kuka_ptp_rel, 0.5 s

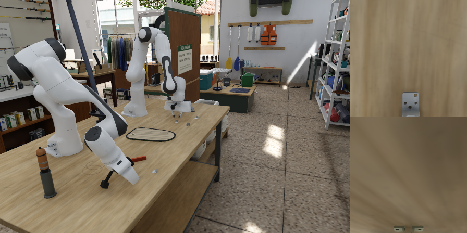R joints -63 41 41 133 9 16 -103, 557 -483 19, 20 42 -88, -90 43 0, 41. L joints -15 15 25 155 46 12 56, 435 299 49, 1 -26 -97, -100 -4 1, 34. Camera 1134 -1221 605, -40 86 -32, 91 42 -2

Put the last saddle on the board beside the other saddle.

R: PTP_REL {A1 -0.20, A2 -3.44, A3 1.02, A4 1.55, A5 1.30, A6 0.26, A7 2.48}
